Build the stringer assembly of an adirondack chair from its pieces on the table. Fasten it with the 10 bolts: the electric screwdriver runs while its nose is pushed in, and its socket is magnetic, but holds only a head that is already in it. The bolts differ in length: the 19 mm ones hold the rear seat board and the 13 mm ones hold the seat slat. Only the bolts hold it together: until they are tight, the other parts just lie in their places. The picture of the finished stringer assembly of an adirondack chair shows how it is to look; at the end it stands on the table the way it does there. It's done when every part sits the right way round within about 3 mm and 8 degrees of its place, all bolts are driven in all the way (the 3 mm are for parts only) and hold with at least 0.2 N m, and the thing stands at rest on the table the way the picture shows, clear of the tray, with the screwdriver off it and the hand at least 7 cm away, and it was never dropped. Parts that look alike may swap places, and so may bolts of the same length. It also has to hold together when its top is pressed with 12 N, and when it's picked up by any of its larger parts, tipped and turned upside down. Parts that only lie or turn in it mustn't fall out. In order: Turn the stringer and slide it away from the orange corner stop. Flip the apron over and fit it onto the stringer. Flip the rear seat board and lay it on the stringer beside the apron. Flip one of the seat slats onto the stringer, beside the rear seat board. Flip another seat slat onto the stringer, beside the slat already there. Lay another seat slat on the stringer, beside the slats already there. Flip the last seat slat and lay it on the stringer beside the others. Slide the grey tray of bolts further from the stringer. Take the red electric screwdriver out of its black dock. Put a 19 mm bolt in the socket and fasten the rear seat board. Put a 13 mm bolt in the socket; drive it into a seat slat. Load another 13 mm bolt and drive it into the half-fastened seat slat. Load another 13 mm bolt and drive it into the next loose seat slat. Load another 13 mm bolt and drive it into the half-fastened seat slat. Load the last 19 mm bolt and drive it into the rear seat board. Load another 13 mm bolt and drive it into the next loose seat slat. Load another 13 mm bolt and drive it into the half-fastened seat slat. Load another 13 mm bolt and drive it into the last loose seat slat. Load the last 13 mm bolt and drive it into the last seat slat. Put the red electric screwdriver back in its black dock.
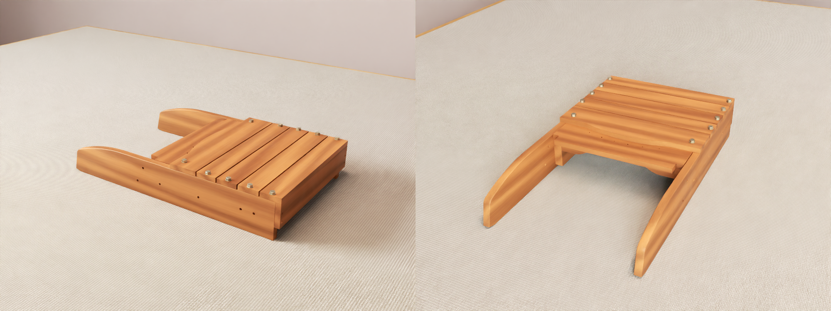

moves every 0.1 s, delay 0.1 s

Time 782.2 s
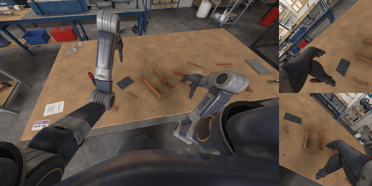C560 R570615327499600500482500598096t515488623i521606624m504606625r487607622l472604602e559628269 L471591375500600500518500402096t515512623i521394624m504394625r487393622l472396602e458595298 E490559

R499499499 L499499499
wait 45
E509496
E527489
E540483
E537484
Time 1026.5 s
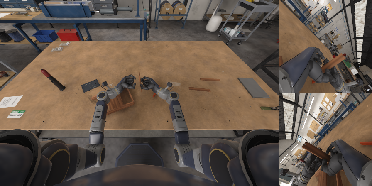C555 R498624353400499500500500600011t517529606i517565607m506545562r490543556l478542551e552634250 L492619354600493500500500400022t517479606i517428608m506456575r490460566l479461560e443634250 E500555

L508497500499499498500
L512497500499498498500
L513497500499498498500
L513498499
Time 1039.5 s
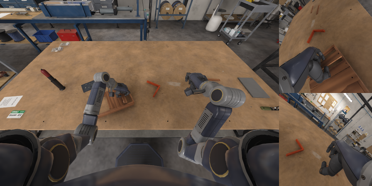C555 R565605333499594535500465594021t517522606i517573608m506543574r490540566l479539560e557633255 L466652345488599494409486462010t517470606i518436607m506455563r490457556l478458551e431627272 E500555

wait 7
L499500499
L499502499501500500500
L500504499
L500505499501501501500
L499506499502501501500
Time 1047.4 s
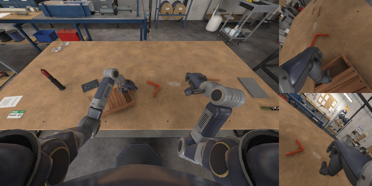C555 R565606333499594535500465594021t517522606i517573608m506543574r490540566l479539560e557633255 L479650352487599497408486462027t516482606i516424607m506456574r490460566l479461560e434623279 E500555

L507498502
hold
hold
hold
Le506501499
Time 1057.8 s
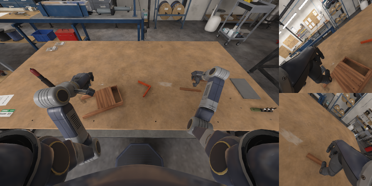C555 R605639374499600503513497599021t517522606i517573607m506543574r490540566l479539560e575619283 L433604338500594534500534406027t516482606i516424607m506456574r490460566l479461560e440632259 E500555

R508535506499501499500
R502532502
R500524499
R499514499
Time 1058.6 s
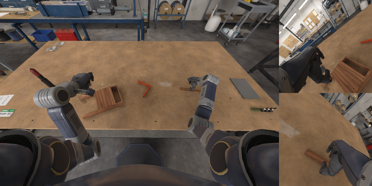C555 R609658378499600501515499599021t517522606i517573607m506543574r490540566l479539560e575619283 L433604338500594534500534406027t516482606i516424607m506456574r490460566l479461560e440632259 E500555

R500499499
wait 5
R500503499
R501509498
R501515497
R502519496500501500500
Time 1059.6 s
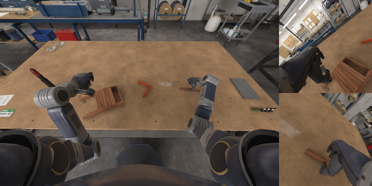C555 R610660378499600501515499599021t517522606i517573607m506543574r490540566l479539560e575619283 L433604338500594534500534406027t516482606i516424607m506456574r490460566l479461560e440632259 E500555

R502518497
R501513499
R499508499
R499504499
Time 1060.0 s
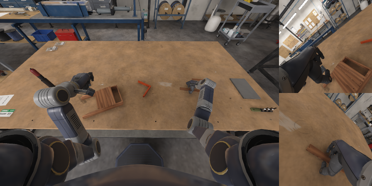C555 R611668377499600500516500599021t517522606i517573607m506543574r490540566l479539560e575620282 L433604338500594534500534406027t516482606i516424607m506456574r490460566l479461560e440632259 E500555

R499501499
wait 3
R500500499
Rt500501500i500499500
Rt501505499i501495499m500500498r500500499l500500499
Rt501510497i502491497m500500497r500500497l500500497
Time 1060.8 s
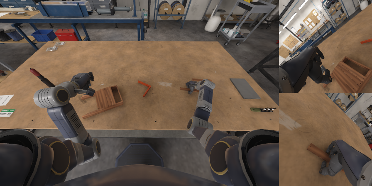C555 R611669377499600501516499599021t517522606i517572607m506543574r490540566l479539560e574620282 L433604338500594534500534406027t516482606i516424607m506456574r490460566l479461560e440632259 E500555

Rt501513496i502488496m500500497l501500497
Rt500511497i501491497m500500497r500500497
Rt500507499i500494499m500500497r500500497l501501497
Rt501508498i501493498m500500497
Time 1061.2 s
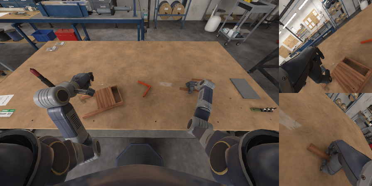C555 R610669377499600501516500599011t517529605i518566606m506544570r490540562l479539557e574620282 L433604338500594534500534406027t516482606i516424607m506456574r490460566l479461560e440632259 E500555

Rt501508497i501492497m500500497r500500497
Rt501511496i502489496m500500497r500501497l500500498
Rm500500497l500500498
Rm500500497r500501497l500500498
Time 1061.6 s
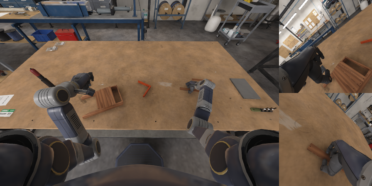C555 R611669377499600501516500599011t517529606i518566607m506544567r490541559l479540554e575620282 L433604338500594534500534406027t516482606i516424607m506456574r490460566l479461560e440632259 E500555

Ri502489495m500500497l500501498
Rm500501498r500501498
hold
Rm500501499r499501499l499501499
Rr499501499
hold
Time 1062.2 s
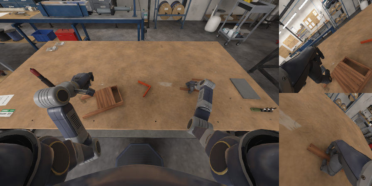C555 R611669377499600501516500599011t517529606i518566607m506545563r490543556l478542551e575620282 L433604338500594534500534406027t516482606i516424607m506456574r490460566l479461560e440632259 E500555

Rr500501500
R499499499
R499497499l501500500
R499493499
R500487499
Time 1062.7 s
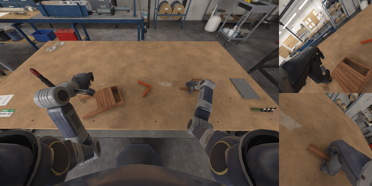C555 R610668377499600500516500599011t517529606i518566607m506545563r490543556l478542551e574620282 L433604338500594534500534406027t516482606i516424607m506456574r490460566l479461560e440632259 E500555

R500481499
R500476499t501512494
R499476500
R499479500
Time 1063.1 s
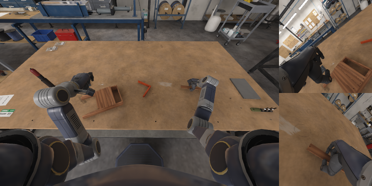C555 R610660377499600501516499599011t517529606i518566607m506545563r490543556l478542551e575620282 L433604338500594534500534406027t516482606i516424607m506456574r490460566l479461560e440632259 E500555

R499484500
R500489499
hold
hold
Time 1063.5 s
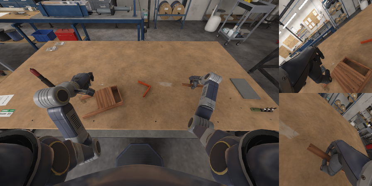C555 R610654377500600501516499599011t517530606i518566607m506545563r490543556l478542551e575619283 L433604338500594534500534406027t516482606i516424607m506456574r490460566l479461560e440632259 E500555

hold
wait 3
R499497499
R499493499
R500487499
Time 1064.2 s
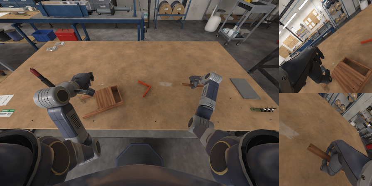C555 R610653377499600500516500599011t517530606i518566607m506545563r490543556l478542551e575619283 L433604338500594534500534406027t516482606i516424607m506456574r490460566l479461560e440632259 E500555

R500481499
R500476499
R500474500
R500477499
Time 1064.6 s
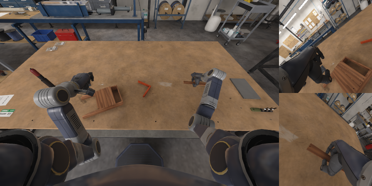C555 R610645377499600501516499599011t517530606i518566607m506545563r490543556l478542551e576618285 L433604338500594534500534406027t516482606i516424607m506456574r490460566l479461560e440632259 E500555

R500484499
R500490499
hold
hold
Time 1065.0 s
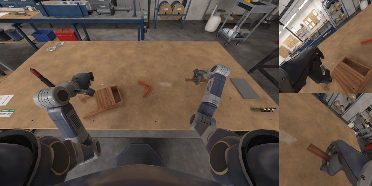C555 R610639377499600501516499599011t517530606i518566607m506545563r490543556l478542551e577616286 L433604338500594534500534406027t516482606i516424607m506456574r490460566l479461560e440632259 E500555

hold
hold
B500502500
B500511500
B500527500
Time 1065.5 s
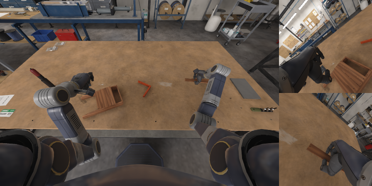C555 R610639377499600501516500599011t517530606i518566607m506545563r490543556l478542551e577616286 L433604338500594534500534406027t516482606i516424607m506456574r490460566l479461560e439632259 E500555

B500541500
B500550500
B500553500
B500549500
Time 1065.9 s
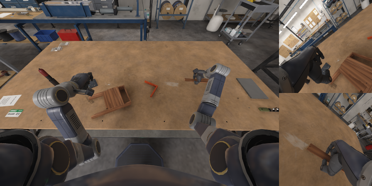C555 R604639376500600501515500599011t517530606i518566607m506545563r490543556l478542551e574616285 L426604336500594534501534406027t516482606i516424607m506456574r490460566l479461560e437632257 E500555

B500538500
B500522500
hold
hold
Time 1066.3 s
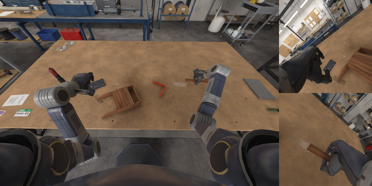C556 R610638374500600500515500599011t517530606i518566607m506545563r490543556l478542551e578616284 L433604335501594534500534406027t516482606i516424607m506456574r490460566l479461560e441631255 E500555

hold
hold
hold
hold
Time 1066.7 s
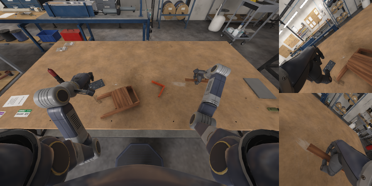C555 R609640375499600501516500599011t517530606i518566607m506545563r490543556l478542551e576616284 L432604336500594534500534406027t516482606i516424607m506456574r490460566l479461560e438632256 E500555

hold
hold
hold
hold
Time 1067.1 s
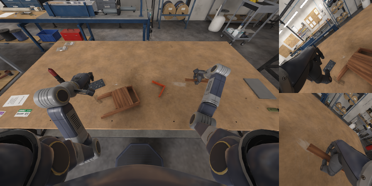C555 R610639375499600501516500599011t517530606i518566607m506545563r490543556l478542551e577616284 L433604336500594534500534406027t516482606i516424607m506456574r490460566l479461560e439632256 E500555

R498499499
R492499498500502500500
R484499497500504500500i502489496
R473499495499506501500
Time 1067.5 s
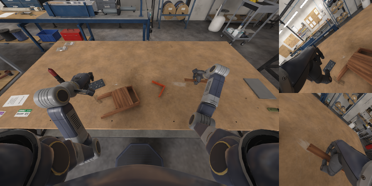C555 R608639374499600500518500598011t517530606i518566607m506545563r490543556l478542551e576617284 L433604336500594534500534406027t516482606i516424607m506456574r490460566l479461560e439632256 E500555

R463499495499508501500
R456499494498509501500
R452499494498510501500
R450499494498511502500
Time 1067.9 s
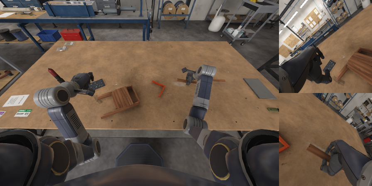C555 R591639372498600499530502595011t517530606i518566608m506545563r490543556l478542551e569621281 L433604336500594534500534406027t516482606i516424607m506456574r490460566l479461560e439632256 E500555

R450499493498512502500
R451499493498511502500
R451500493498511502500
R451499493498511501500
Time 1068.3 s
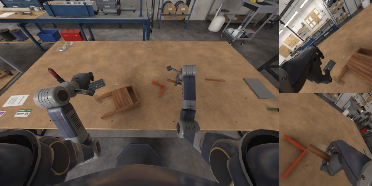C555 R569639370494600497546506589011t517530606i518566608m506545563r490543556l478542551e561624279 L433604336500594534500534406027t516482606i516424607m506456574r490460566l479461560e439632256 E500555

R451499493498511501500
R451500493498511502500
R451500493498511502500t501511495
R452499493499511502500i501488494
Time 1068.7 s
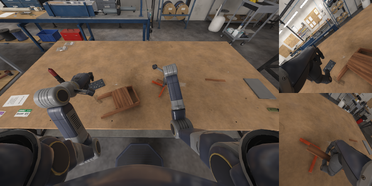C555 R548640367492600495560509579011t517530606i518566608m506545563r490543556l478542551e553624280 L433604336501594534500534406027t516482606i516424607m506456574r490460566l479461560e439632256 E500555

R452499493499511501500
R452499493498511501500
R451500492498511502500
R451500493498511502500
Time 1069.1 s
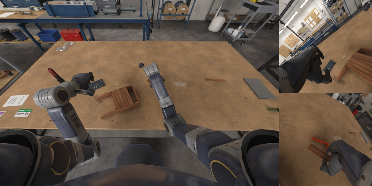C555 R526639364489599495573512568011t518530606i517566608m506545563r490543556l478542551e544621284 L433604336501594534500534406027t516482606i516424607m506456574r490460566l479461560e439632256 E500555

R451500493498511502500
R452499494498511502500
R452499494498511502500
R453499493499511502500
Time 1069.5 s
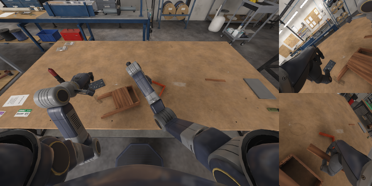C555 R504640361486599494583515554011t518530606i517566608m506545563r490543556l478542551e533614289 L433604336501594534500534406027t516482606i516424607m506456574r490460566l479461560e440632256 E500555

R455501493499511502500
R463506494499509502500
R472512495499506501500
R484518496499504501500
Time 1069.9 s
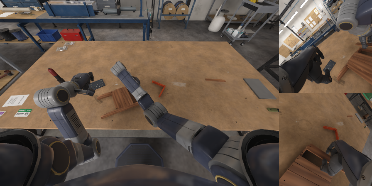C555 R486642359483598494590518541011t518530606i517566608m506545563r490543556l478542551e520605291 L433604336501594534500534406027t516482606i516424607m506456574r490460566l479461560e440632256 E500555

R493520497
R498516499
R500511499
R501505499
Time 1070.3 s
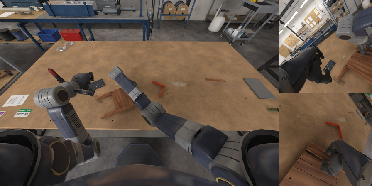C555 R482649358482598494591519538011t518530606i517566608m506545563r490543556l478542551e517603291 L433604336501594534500534406027t516482606i516424607m506456574r490460566l479461560e440632256 E500555

hold
hold
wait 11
Rt500511495
hold
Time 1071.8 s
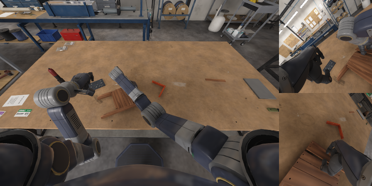C555 R482650358482598494590519538011t518530606i517566608m506545563r490543556l478542551e517604291 L433604336501594534500534406027t516482606i516424607m506456574r490460566l479461560e440632256 E500555

R501500499t501511495
R501502499
R502505500501500501500
R502507500
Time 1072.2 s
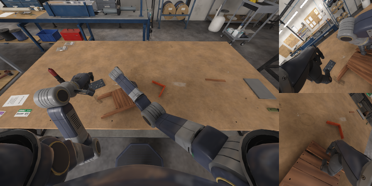C555 R482651358482598494590519538011t518530606i517566608m506545563r490543556l478542551e517604291 L433604336501594534500534406027t516482606i516424607m506456574r490460566l479461560e440632256 E500555

R502507500
R501506500
R501504499
R501502499501499501500
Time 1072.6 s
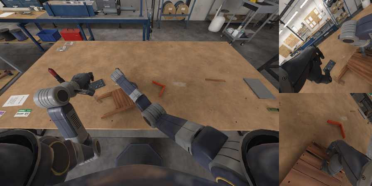C555 R483654359482598495590519538011t518530606i517566608m506545563r490543556l478542551e517605290 L433604336501594534500534406027t516482606i516424607m506456574r490460566l479461560e440632256 E500555

R501501499
R501500499500500500500
hold
hold
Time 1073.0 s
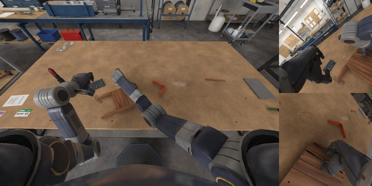C555 R483655359481598495590519539011t518530606i517566608m506545563r490543556l478542551e518605290 L433604336501594534500534406027t516482606i516424607m506456574r490460566l479461560e440632256 E500555

hold
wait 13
R501499499500499500500
hold
hold
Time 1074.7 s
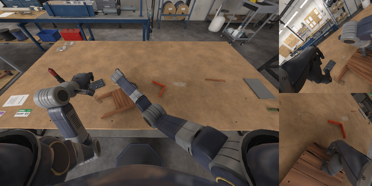C555 R483655359481598495590519540011t518530606i517566608m506545563r490543556l478542551e518605290 L433604336501594534500534406027t516482606i516424607m506456574r490460566l479461560e440632256 E500555

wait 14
Rt500508497i501492497
Rt500502499i500498499
Rt500499500i500501500
Rt500497500i500503500
Rt500495501i500504500
Rt499491500i499508500m500499503r500498502l500499502
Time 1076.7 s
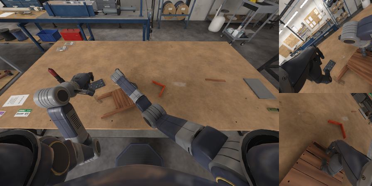C555 R483655359481598495590519540012t518529606i517567608m506545563r490543556l478542551e518605290 L433604336501594534500534406027t516482606i516424607m506456574r490460566l479461560e440632256 E500555

Rt499491500i499507500m500499506r500497504l500499503
Rm500500507r500498507l501498506
Rt499497500m500500506l500499504
Rm500500506r500500503
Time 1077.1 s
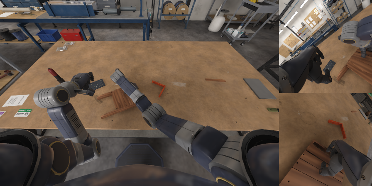C555 R483655359481598495590519540025t517519607i516575608m506544568r490540560l478541554e518605290 L433604336501594534500534406027t516482606i516424607m506456574r490460566l479461560e440632256 E500555

Rr500500502l500500502
Rr500500502
Rr500500503l501499503
R501498499
